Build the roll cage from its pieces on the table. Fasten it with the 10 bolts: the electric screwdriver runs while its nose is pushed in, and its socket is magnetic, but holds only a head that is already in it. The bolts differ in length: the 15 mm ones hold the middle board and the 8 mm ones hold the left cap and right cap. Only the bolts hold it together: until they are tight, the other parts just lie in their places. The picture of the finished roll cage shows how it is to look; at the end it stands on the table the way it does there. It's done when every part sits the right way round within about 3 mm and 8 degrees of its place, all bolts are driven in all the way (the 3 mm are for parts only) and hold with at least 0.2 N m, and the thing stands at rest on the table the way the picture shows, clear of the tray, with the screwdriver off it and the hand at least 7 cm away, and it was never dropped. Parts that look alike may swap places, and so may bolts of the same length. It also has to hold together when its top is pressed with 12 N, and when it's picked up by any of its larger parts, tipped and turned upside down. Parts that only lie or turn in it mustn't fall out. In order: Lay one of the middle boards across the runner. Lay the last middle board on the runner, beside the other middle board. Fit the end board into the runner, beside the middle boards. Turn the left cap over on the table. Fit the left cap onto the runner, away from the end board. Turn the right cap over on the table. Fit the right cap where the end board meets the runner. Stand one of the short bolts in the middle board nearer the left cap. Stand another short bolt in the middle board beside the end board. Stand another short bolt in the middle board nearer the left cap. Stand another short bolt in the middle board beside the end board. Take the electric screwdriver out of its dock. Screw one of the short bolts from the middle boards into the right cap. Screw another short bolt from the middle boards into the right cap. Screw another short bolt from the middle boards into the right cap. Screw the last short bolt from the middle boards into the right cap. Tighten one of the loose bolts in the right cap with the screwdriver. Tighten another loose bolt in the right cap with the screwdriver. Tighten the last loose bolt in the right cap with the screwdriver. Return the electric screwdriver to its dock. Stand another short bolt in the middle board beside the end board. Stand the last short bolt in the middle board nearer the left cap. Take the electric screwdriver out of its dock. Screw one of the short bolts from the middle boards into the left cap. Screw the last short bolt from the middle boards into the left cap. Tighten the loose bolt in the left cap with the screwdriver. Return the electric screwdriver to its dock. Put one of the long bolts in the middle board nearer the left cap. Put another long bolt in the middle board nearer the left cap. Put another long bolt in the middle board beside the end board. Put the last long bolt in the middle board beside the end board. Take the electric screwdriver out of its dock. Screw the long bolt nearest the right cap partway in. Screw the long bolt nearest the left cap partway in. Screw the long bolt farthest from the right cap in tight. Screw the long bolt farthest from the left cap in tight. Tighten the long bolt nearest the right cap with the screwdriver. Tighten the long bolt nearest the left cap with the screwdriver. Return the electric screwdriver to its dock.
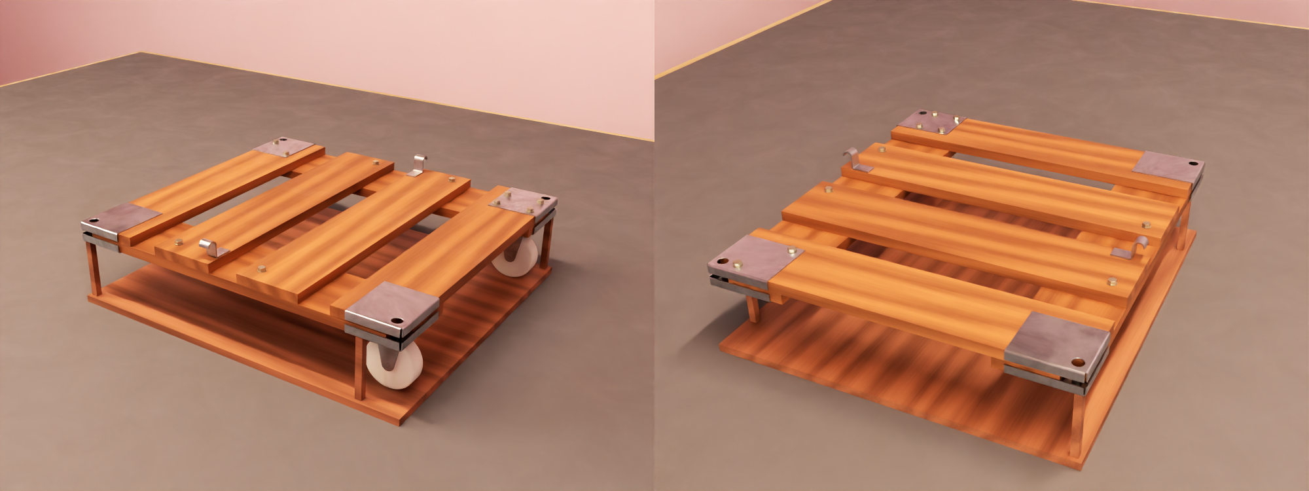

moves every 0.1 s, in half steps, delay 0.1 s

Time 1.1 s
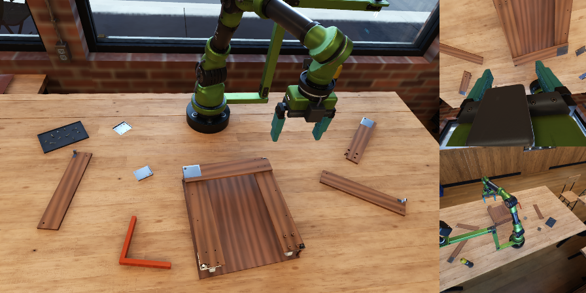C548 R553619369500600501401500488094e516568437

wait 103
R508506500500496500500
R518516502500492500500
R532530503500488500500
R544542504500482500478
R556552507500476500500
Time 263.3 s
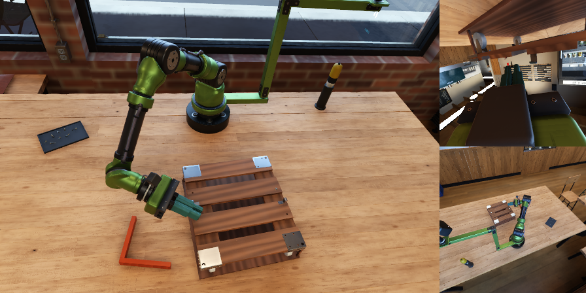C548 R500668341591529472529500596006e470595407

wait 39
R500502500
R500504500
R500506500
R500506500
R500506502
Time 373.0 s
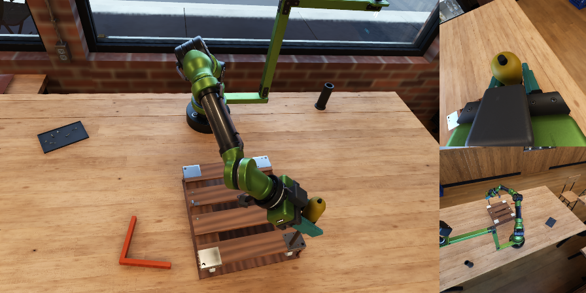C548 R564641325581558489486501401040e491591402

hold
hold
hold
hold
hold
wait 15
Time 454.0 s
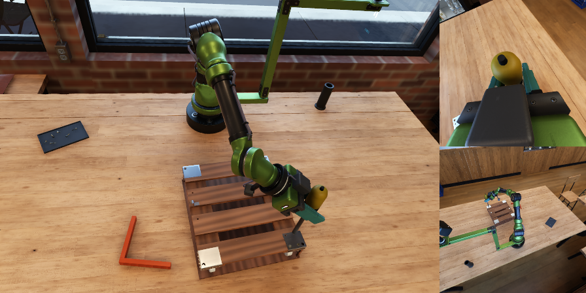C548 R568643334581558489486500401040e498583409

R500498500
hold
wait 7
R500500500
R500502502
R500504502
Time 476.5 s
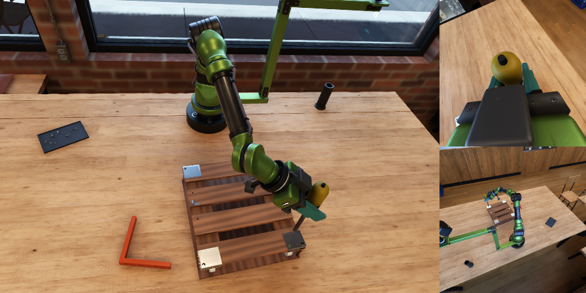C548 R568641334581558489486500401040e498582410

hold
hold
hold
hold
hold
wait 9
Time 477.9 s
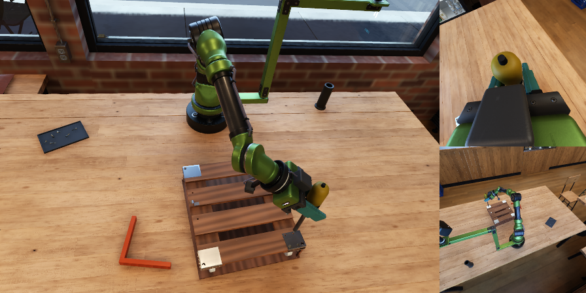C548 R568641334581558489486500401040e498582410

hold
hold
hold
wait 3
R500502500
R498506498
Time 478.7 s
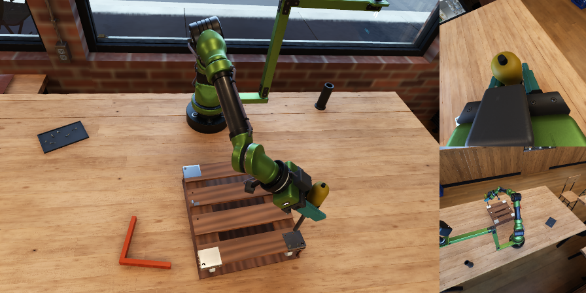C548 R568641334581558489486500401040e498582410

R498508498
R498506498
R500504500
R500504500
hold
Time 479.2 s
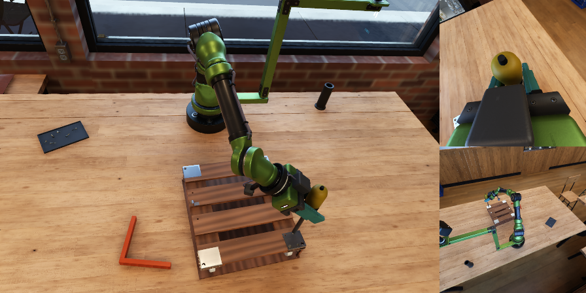C548 R568643334581558489486500401040e497583409

R500502500
hold
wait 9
R500500502
R500502502
R500502500
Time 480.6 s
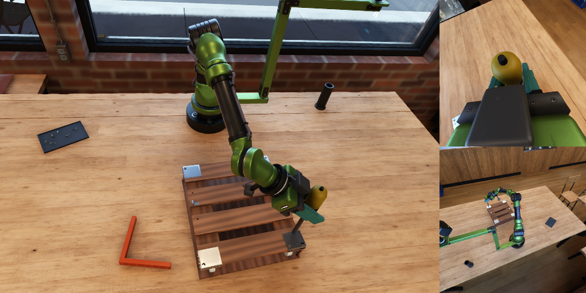C548 R568644334581558489486500401040e497583409

R500502500
R502504500
R502504502
R500504502
R498504500500500498500
R497504497
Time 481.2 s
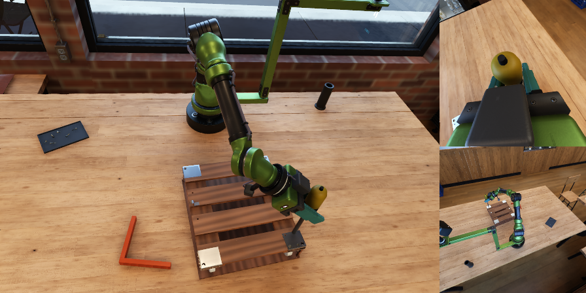C548 R568644334581558488486500401040e497583409

R498504498
R501504496
R503504497
R502502500
R502502502
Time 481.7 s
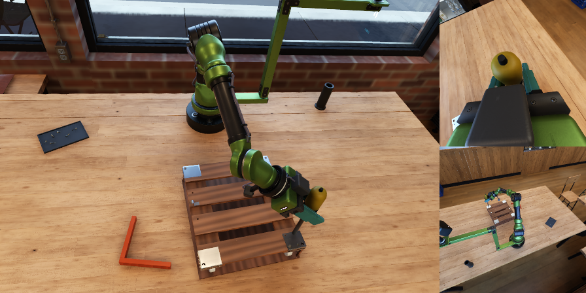C548 R568644333581558489486501401040e497584409

R500504502
R500508500
R500510500
R500510500
hold
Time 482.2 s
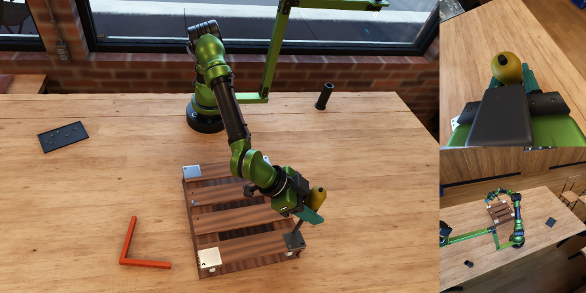C548 R568644334581558488486500401040e497583409

R500508500
R500508500
hold
R500510500
hold
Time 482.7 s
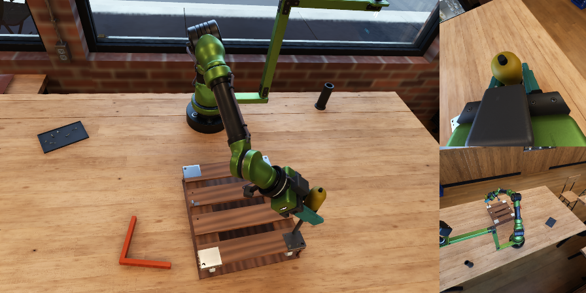C548 R568645334581557489486500401040e497584409

hold
hold
hold
hold
hold
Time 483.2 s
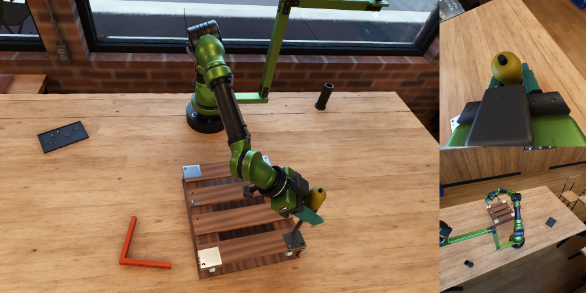C548 R568645334581558489486500401040e497584409

hold
R500506500
R500502500
R500500500
R500498500
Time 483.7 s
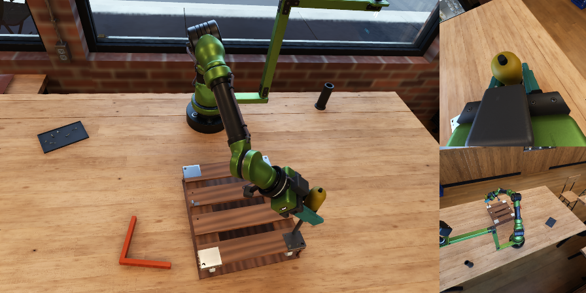C548 R568645334581558489486500401040e497584409

hold
hold
hold
hold
hold
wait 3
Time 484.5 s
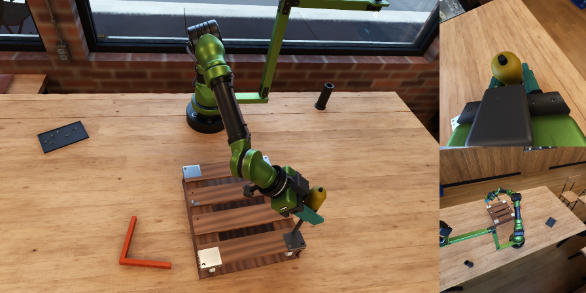C548 R568644334581558489486500401040e497583409

hold
hold
hold
hold
hold
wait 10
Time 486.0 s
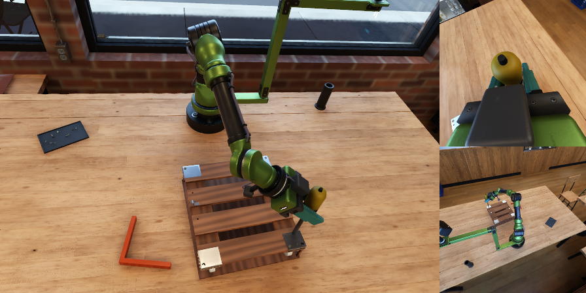C548 R568644334581557489486500401040e497583409

hold
hold
hold
hold
hold
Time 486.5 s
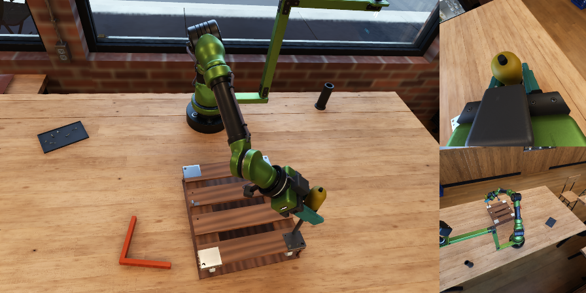C548 R568644334581557489486500401040e497583409

R499496504500502500500
R500490508500504500500
R499482522502512500500
R495474540504522501500
R491482549502528500500
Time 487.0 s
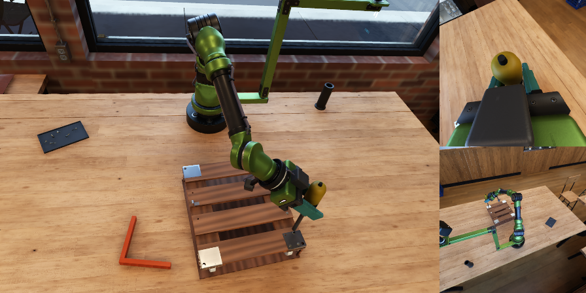C548 R568642337580557483479500402040e497581412

R488494551500528500500
R489502540500522500500
R493502523500512502500
R498500508
R502500502500500500500
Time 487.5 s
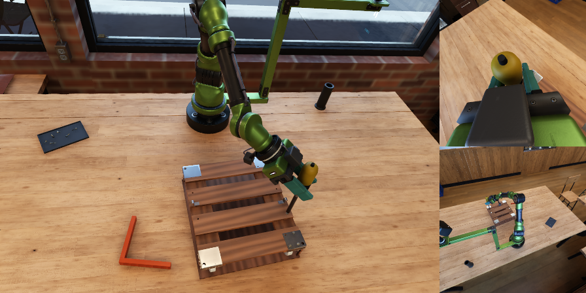C548 R565642347575558468461500408040e497570428

hold
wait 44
R500500500
R500504500
R500508500
R500510500
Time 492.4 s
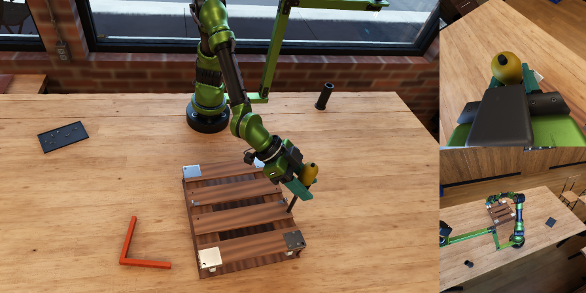C548 R565642347575558468461500408040e497570428

R500508500
R500508502
R500508502
R500506500
R498510500
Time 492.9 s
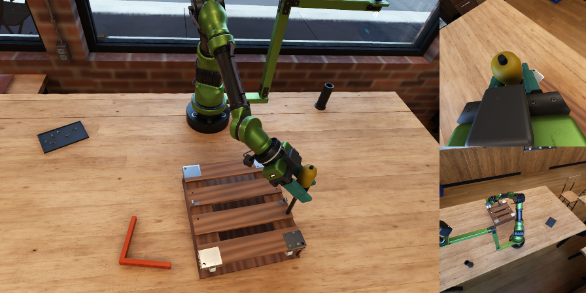C548 R566644347575558468461500408040e497571427

R498512500
hold
R500510500
hold
R500508500
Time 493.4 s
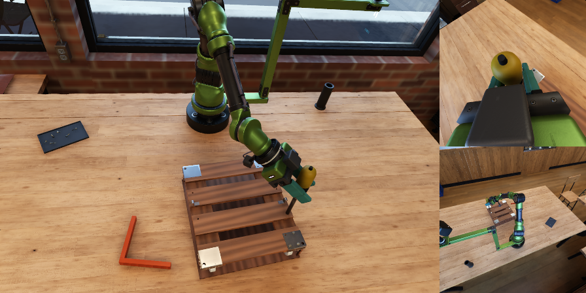C548 R566645347575558468461501408040e497571426

hold
hold
R500504500
R498502500
R500500500
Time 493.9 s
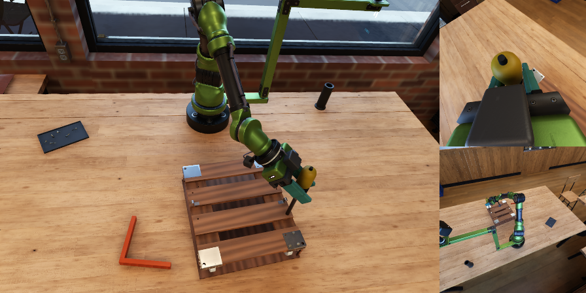C548 R566645347575558468461500408040e497571426

hold
R498502500
hold
hold
hold
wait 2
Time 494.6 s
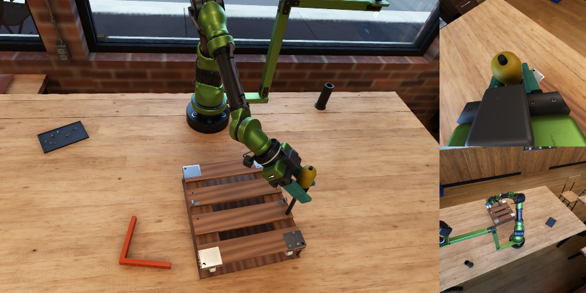C548 R565645347575558468461500408040e497571426

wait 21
R500498500
R500490500
R498480489500494500500
R496472474500488500500
R491476457498480500500
R489486450498474500500
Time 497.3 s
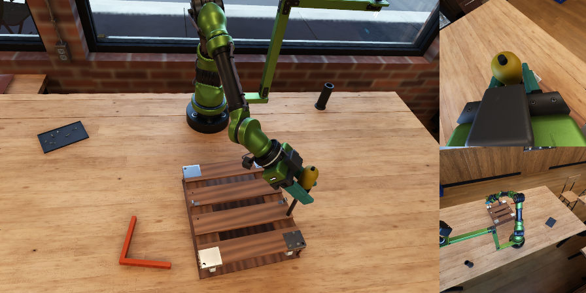C548 R565641343577558473467500406040e497572425

R487498450500474500500
R491502459500478500500
R494502472500486500500
R495502487
hold
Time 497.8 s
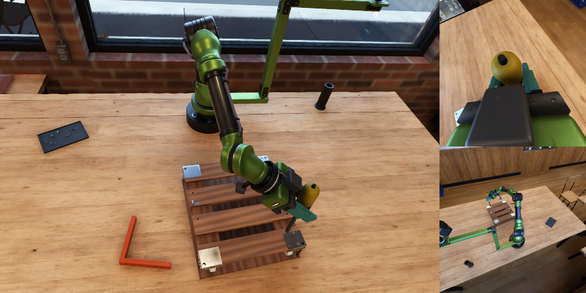C548 R562641333581558488486500401040e495582411

hold
hold
R500498500
hold
hold
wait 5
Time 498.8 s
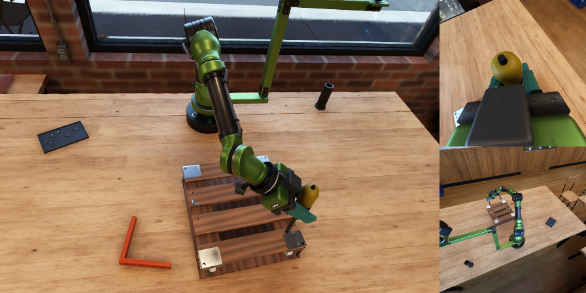C548 R562641333581558488485500401040e495582410

hold
hold
hold
hold
hold
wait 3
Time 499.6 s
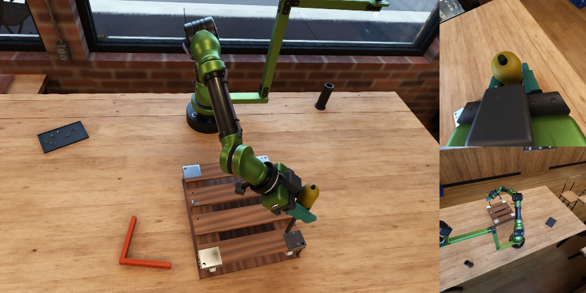C548 R562641333581558488485500401040e495582410

hold
hold
hold
hold
hold
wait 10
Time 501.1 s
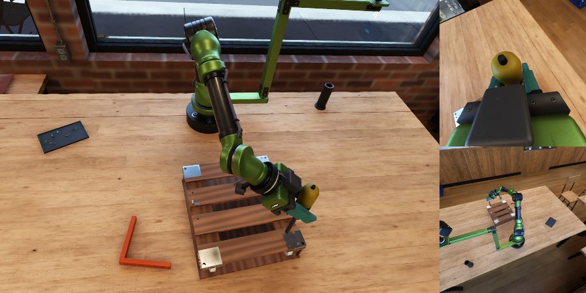C548 R562641333581558488485500401040e495582410

hold
hold
hold
hold
hold
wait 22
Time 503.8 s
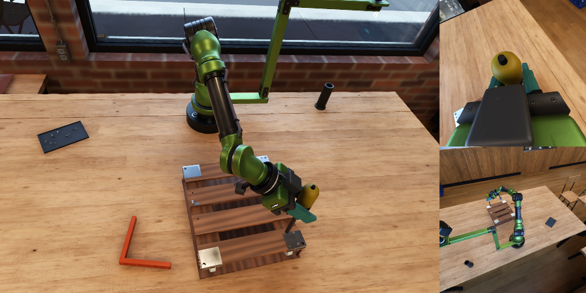C548 R562641333581558488485500401040e495582410

hold
hold
hold
hold
hold
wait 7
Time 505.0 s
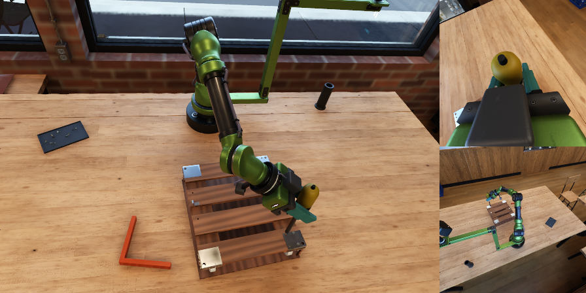C548 R562641333581558488485500401040e495582410

hold
hold
hold
hold
hold
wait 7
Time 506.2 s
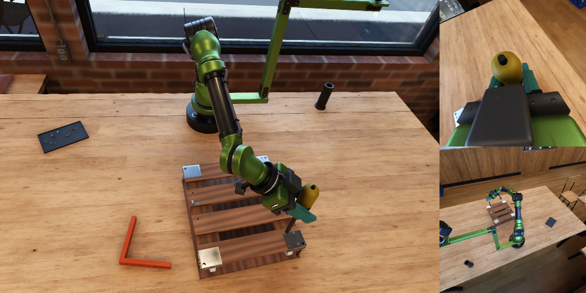C548 R562641333581558488485500401040e495582410

hold
hold
hold
hold
hold
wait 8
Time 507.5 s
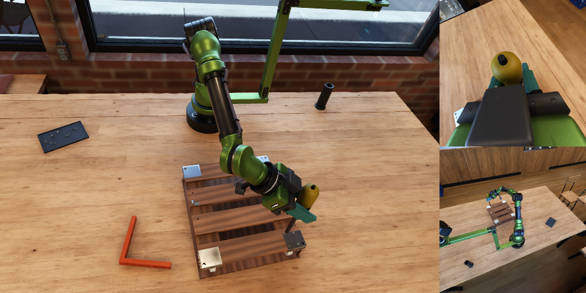C548 R562641333581558488485500401040e495582410

hold
hold
hold
hold
hold
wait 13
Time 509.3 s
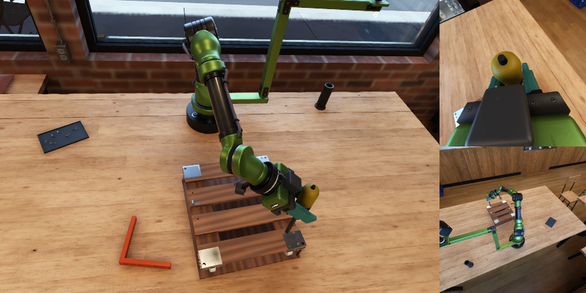C548 R562641333581558488485500401040e495582410

hold
hold
hold
hold
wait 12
R500500500
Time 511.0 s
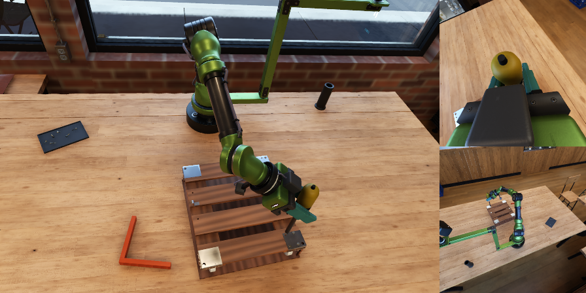C548 R562641333581558488485500401040e495582410

R500504500
R500506500
R500506500
R500506500
R500504500
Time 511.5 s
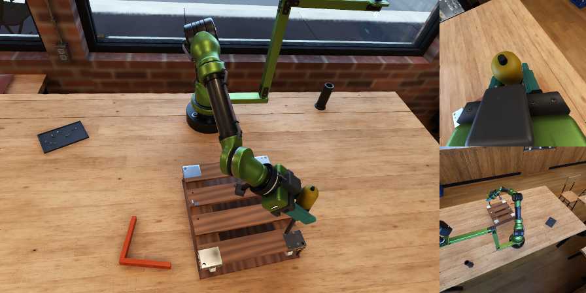C548 R562642333581558488485500401040e495583410

R500504500
R500504500
hold
R500500500
hold
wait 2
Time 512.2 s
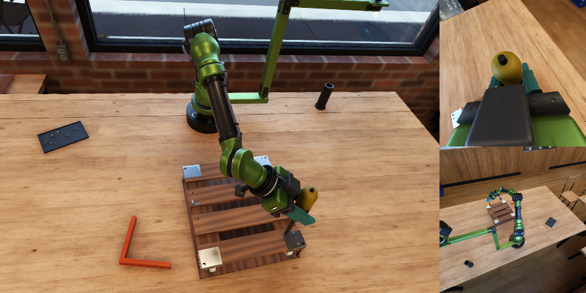C548 R562644333581558488485500401040e495583409

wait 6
R498500500
R498502500
R500504500
hold
R502502502500498500500
R500502502
R498502502
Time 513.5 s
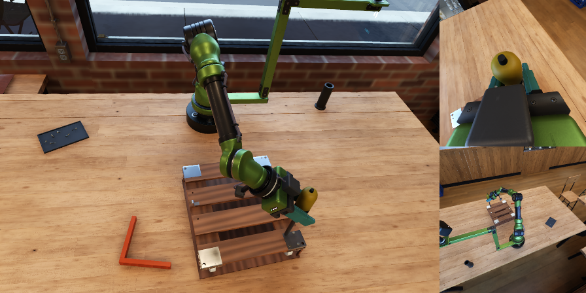C548 R562644333581558488486500401040e494583409

R496502499
R498502498
hold
R502502498
R502502500
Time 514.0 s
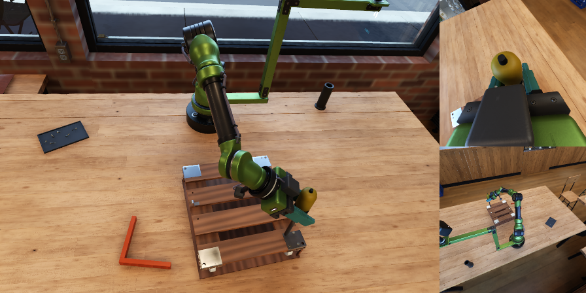C548 R562644332581557489486500401040e494584409

R502502502
R500504502
R498506500
R498508500
R500508500
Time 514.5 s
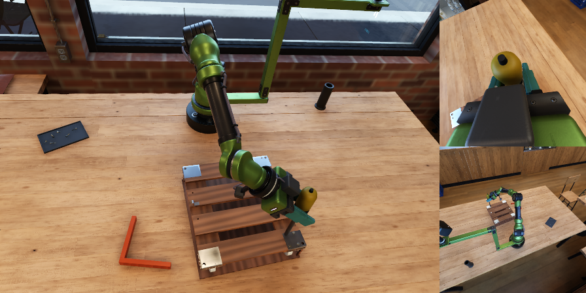C548 R562644333581558489486500401040e494584409

R500508500
R500508500
R500508500
R500508500
R500508500
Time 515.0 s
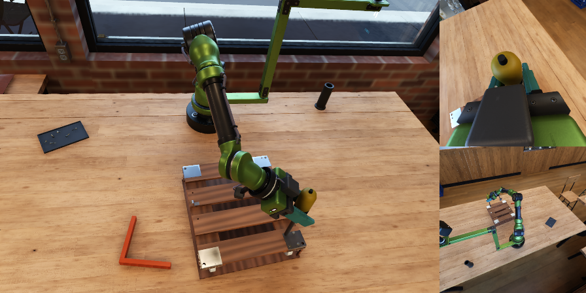C548 R562645333581558489486500401040e494584409

hold
R500508500
hold
hold
hold
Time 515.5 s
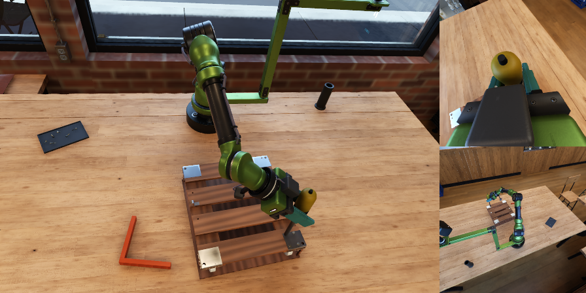C548 R562645333581558489486500401040e494584408

hold
hold
R500504500
R500502500
R500500500
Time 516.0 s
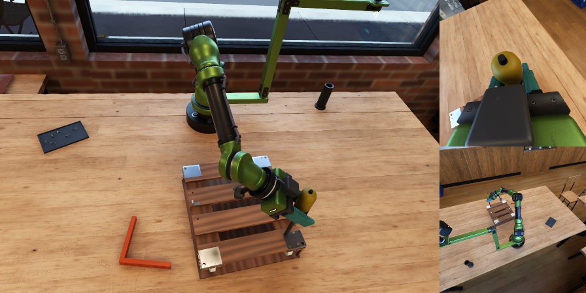C548 R562645333581558489486500401040e494584408

R498498500
R498498500
hold
hold
hold
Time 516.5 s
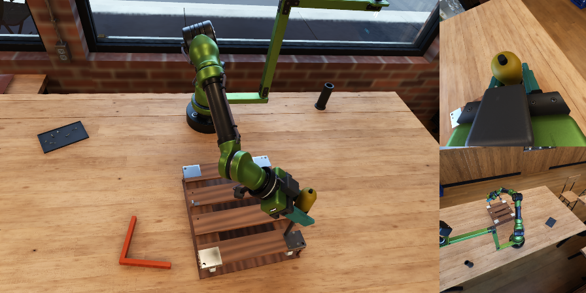C548 R562644332581557489486500401040e494584409

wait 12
R500502500
R500504500
R500506500
R500508500
R500508500
R500508500
R500510500
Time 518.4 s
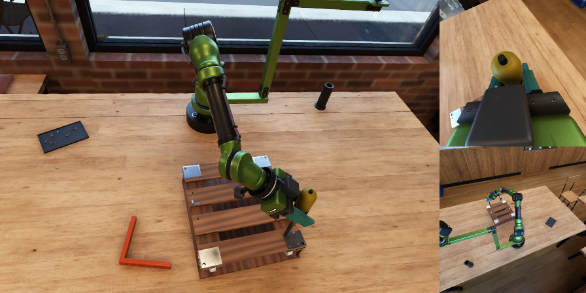C548 R562645332581558489486500401040e494584408

hold
hold
R500508500
hold
hold
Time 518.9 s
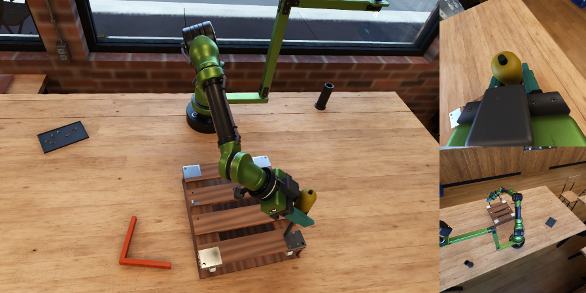C548 R562645332581558489486500401040e494584408

R500508500
R500510500
hold
hold
hold
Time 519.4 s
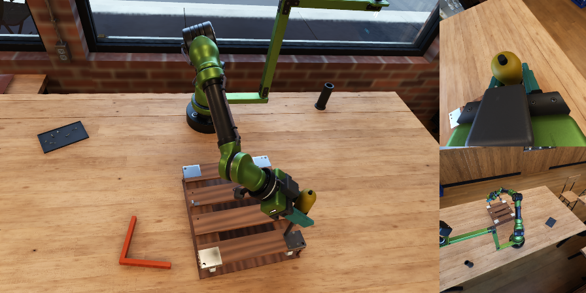C548 R562646332581558489486500401040e494584408

hold
R500510500
hold
hold
hold
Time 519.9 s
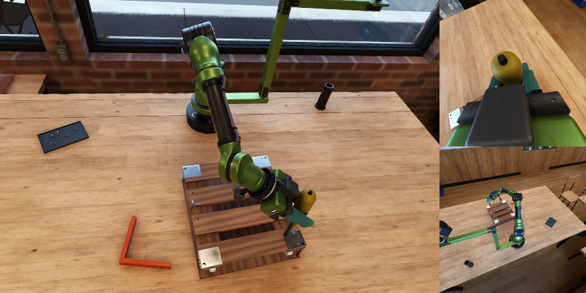C548 R562646332581558489486500401040e494584408

hold
hold
hold
hold
hold
